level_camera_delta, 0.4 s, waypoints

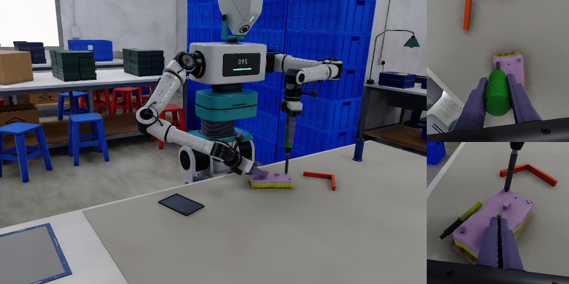R 219 582 1396, 71 52 46, 55 0 -84, 3. L 323 447 1449, 0 100 0, 6 0 -100, 32. Base. Camera 1401, 1 31 95, 100 -3 0

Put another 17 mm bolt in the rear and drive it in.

R499504500500500501501 L500506500500500500468 B500500500
